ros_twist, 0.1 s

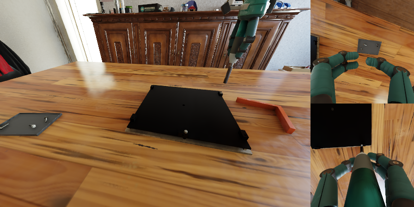R 582 -308 944, 1 0 -100, 95 -30 1, 24, tips 0 -22 145, 12 19 146, -12 18 146. L 424 328 997, 0 0 -100, 0 100 0, 14, tips 0 16 129, 12 -15 131, -12 -15 130. Base. Camera 194 -6 1002, 84 -6 -54, -7 -100 0

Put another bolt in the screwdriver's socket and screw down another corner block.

right_twist: {linear: {x: 0.002, y: 0.000, z: 0.032}, angular: {x: 0.00, y: 0.00, z: 0.00}}
right_gripper: {position: 0.009}
right_thumb: {thumb_x: 0.000, thumb_y: 0.000, thumb_z: 0.000}
right_index: {index_x: 0.000, index_y: 0.000, index_z: 0.000}
right_middle: {middle_x: 0.000, middle_y: 0.000, middle_z: 0.000}
left_twist: {linear: {x: 0.000, y: 0.000, z: 0.000}, angular: {x: 0.00, y: 0.00, z: 0.00}}
left_gripper: {position: 0.014}
left_thumb: {thumb_x: 0.000, thumb_y: 0.000, thumb_z: 0.000}
left_index: {index_x: 0.000, index_y: 0.000, index_z: 0.000}
left_middle: {middle_x: 0.000, middle_y: 0.000, middle_z: 0.000}
cmd_vel: {linear: {x: 0.000, y: 0.000}, angular: {z: 0.00}}
